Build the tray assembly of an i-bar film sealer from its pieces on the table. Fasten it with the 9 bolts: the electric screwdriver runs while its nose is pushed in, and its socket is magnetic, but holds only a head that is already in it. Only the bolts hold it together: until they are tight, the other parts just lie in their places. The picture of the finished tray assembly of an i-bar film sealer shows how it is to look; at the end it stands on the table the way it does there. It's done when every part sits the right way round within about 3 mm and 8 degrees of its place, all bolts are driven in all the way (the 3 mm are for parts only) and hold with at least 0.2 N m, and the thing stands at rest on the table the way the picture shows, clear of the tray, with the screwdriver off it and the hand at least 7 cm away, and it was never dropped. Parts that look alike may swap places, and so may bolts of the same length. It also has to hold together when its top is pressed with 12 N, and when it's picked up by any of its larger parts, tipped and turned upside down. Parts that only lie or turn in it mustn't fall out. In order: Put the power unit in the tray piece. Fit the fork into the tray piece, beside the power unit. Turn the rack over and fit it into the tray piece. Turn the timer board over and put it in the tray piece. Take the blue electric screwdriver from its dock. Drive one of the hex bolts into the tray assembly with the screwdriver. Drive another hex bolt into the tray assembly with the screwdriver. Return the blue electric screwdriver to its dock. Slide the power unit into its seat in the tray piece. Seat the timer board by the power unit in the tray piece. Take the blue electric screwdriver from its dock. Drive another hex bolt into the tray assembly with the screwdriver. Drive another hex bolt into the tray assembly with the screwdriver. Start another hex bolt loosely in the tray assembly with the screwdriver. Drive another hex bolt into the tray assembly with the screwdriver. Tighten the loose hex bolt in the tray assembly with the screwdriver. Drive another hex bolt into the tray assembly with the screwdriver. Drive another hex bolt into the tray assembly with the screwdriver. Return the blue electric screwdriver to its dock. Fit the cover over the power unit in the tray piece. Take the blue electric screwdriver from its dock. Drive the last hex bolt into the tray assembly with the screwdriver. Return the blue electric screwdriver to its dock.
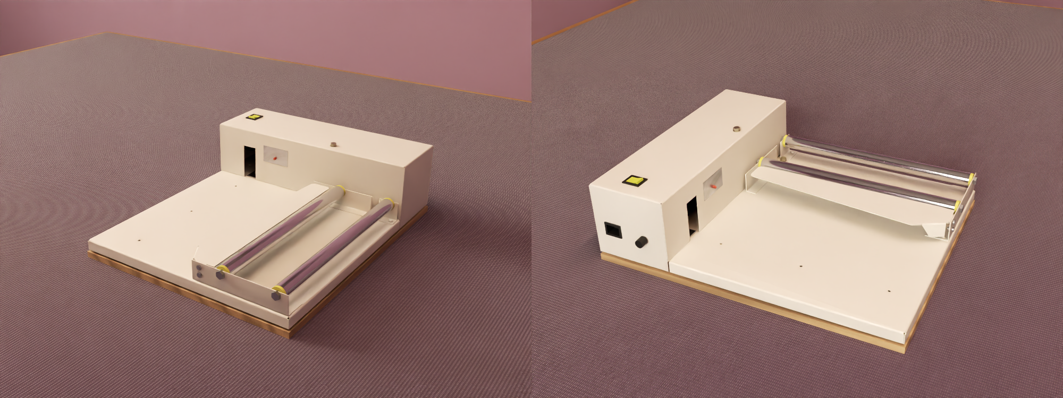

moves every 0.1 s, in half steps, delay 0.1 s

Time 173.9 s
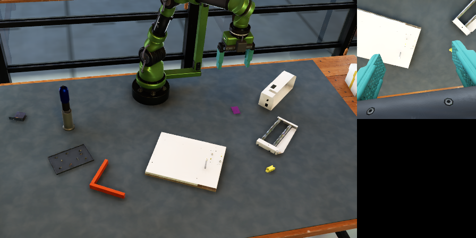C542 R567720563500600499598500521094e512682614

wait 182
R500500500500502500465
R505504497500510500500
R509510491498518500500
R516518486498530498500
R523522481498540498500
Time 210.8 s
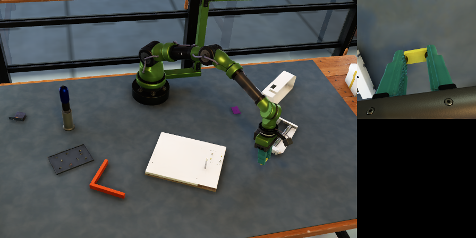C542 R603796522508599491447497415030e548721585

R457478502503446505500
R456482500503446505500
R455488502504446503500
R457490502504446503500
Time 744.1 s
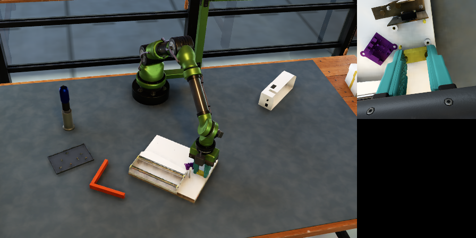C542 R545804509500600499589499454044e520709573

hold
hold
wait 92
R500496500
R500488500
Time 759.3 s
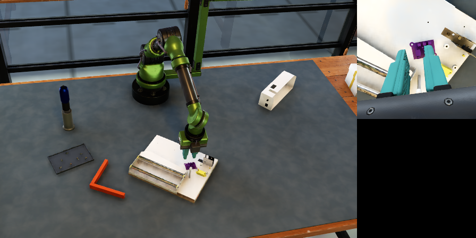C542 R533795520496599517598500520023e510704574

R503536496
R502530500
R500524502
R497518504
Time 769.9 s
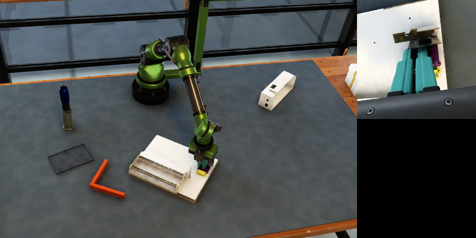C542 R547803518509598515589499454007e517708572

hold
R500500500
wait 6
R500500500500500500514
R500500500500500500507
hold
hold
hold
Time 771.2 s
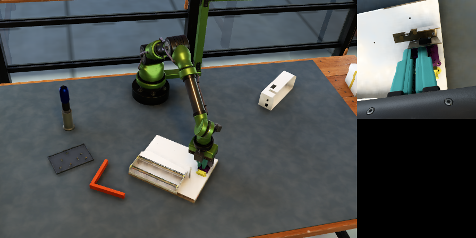C542 R547803518509598515589499454014e517708572

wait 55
R500494500
R498486498
R494474497
R490466497500498500540
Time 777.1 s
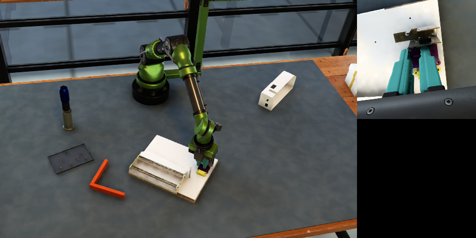C542 R546801518509598515589499454014e516707573

R480462499500494502540
R467460505501490506540
R449462515501484508540
R432468521501478508540
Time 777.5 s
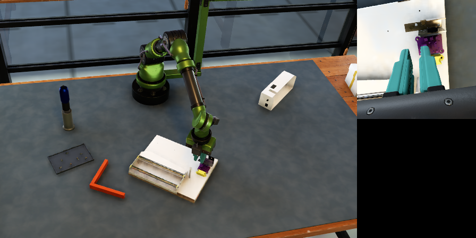C542 R541792519505599516591502460018e513702577

R420474525503476510535
R413476526504474513500
R409474528506472513500
R409476529506470513500
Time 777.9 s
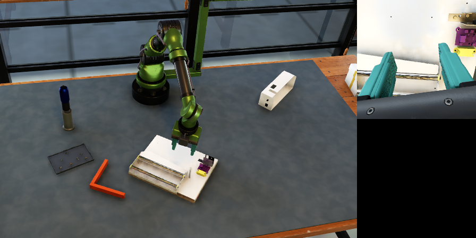C542 R523786524494598517597510478060e508696582

R409478531506468515500
R410480534508468515500
R412480536512468516500
R412480536512466516500
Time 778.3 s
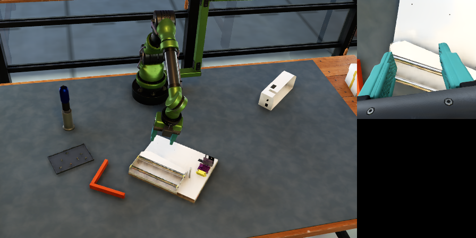C542 R502781531479596519598521502060e503690589

R412482536514464514500
R414484538516464516500
R414484538518464517500
R414484538520464517500
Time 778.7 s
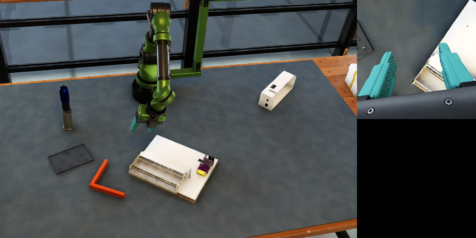C542 R483777539463590521590530531060e500687595

R413484540524464518500
R413486542526464516500
R413490544528464516500
R413492544528464518500
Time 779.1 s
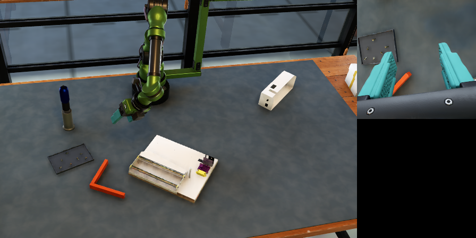C542 R463774548446581524573532560060e497684599

R411494544530466518500
R413498544534466517500
R415502541536470515500
R416506537534472515500
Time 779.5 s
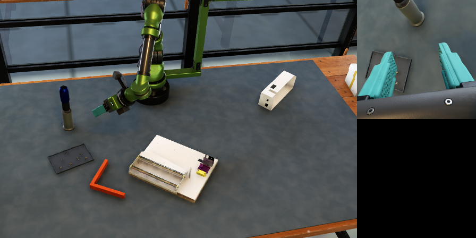C542 R444773558429566525550522584060e495684600

R423508531532474515500
R434506527529480512500
R449506521523486509500
R463504517517490508500
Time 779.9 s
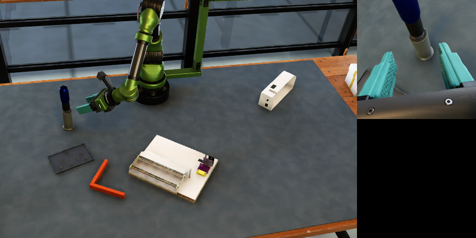C542 R428775564419553526534505594060e493686596

R480502509509494505500
hold
R500500500
R500500500
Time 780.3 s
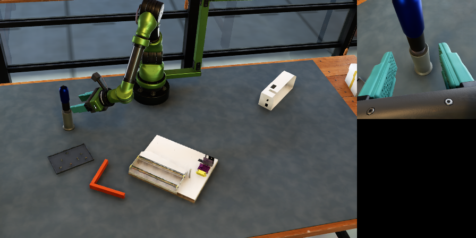C542 R424775566417549526530500595060e493687595

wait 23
R493504503
R485510506
R475514509
R468518512
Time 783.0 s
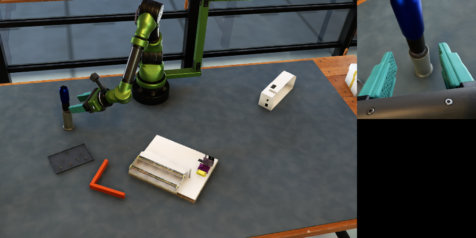C542 R421777567417549526530500595060e492687593

R466520511
R466520509
R471518508
R477514507
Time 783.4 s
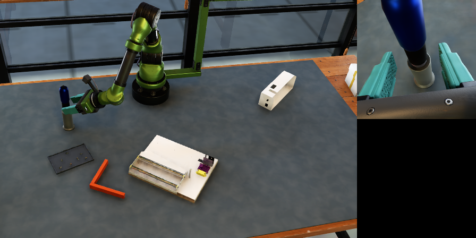C542 R414781569417549526530500595060e489690589

R483510506
R488506502
R494504501
R498502502
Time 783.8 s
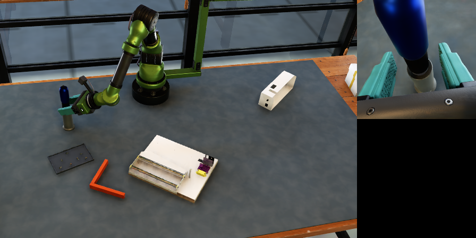C542 R411783570417549526530500595060e488691588

hold
R500500500500498500460
R500500500500498500460
R500500500500500500460
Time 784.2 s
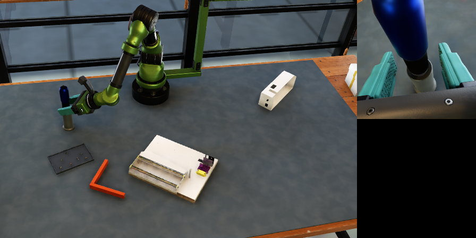C542 R411783570416549525529500596058e488691588

R500500500500500500460
R500500500500500500460
R500500500500500500490
R500500500500500500490
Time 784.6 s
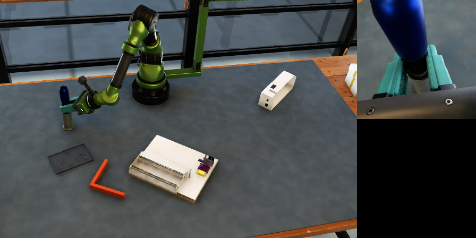C542 R411783570416549525529500596030e488691588

R500500500500500500490
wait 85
R500498500
R500490500
R502480500
R500468500
R500456500
R500446500
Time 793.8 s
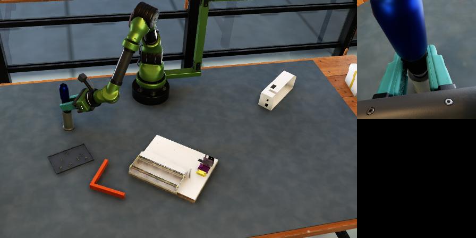C542 R411778570417549525529500596030e489687593

R498442500
R499442496500502500500
R503442492500504500500
R510446483500506500500
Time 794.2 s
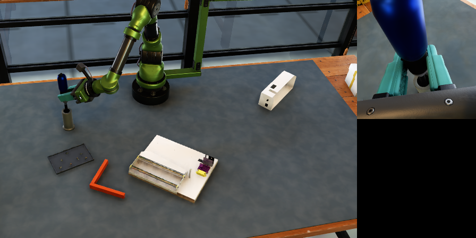C542 R411766570417549526530500595030e490683602

R516452472498510498500
R526464457498518498500
R536476445498524498500
R544490433498526498500
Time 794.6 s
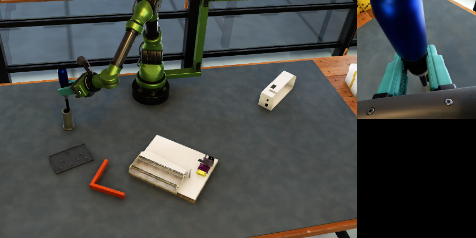C542 R415756563421551534540501591030e492685598

R546502430500528498500
R548514430500528498500
R548524430500528500500e501558419
R544534433502526502500
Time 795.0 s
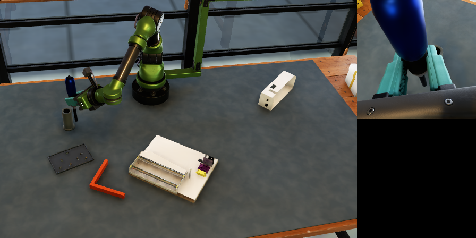C542 R426758547431553550559500581030e493696580

R539544441504524503500
R536550448503522505500
R528552458501518504500
R521548469502512502500
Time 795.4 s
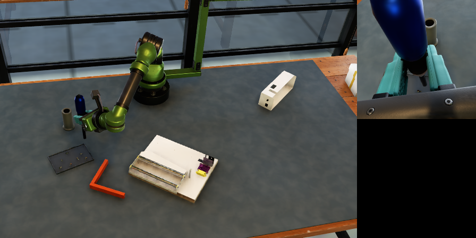C542 R435768535441550563573500569030e494713565

R513542480502508502500
R506532489
R499520494
R499508496
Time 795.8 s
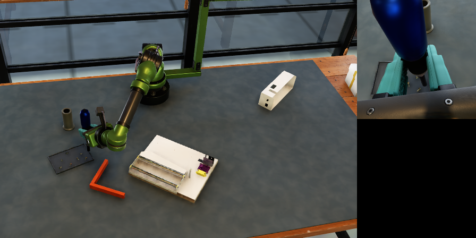C542 R438776531443549567576500565030e494720560

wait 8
R500500500
hold
hold
hold
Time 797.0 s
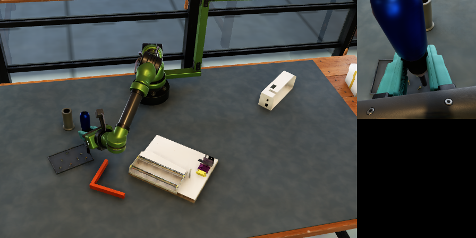C542 R437777530443549566576500565030e494720560

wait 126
R496504497
R493512493
R489518492
R489520492
R491518495
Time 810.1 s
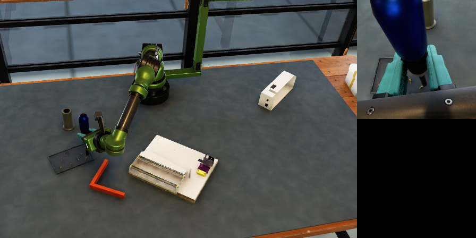C542 R436780529443549566576500565030e492724559

R496512497
R498506500
R500504500
R502502500500498500500
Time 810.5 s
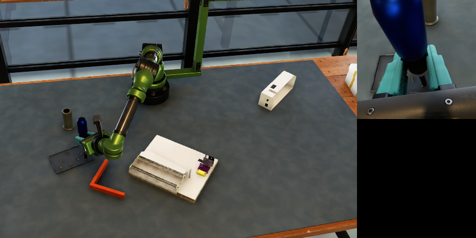C542 R435783528443549566576500565030e491725558

R502504500500494500500
R502504500500484500500
R502502500500474498500
R504502501500468498500
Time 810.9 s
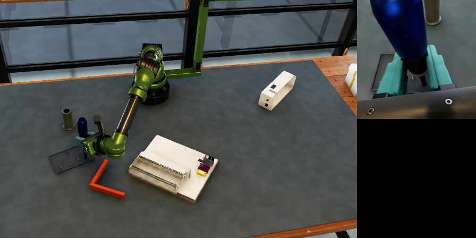C542 R435783528437548561570501571030e494720560

R504504501500464498500
R504504499500462498500
R504502499500462498500
R504502499500462498500
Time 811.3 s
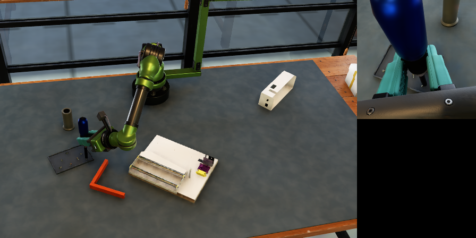C542 R435783528423549541548500588030e497710567

R502502498500462498500
R502502498502462500500
R504502499502462500500
R504502501500462498500e495466534
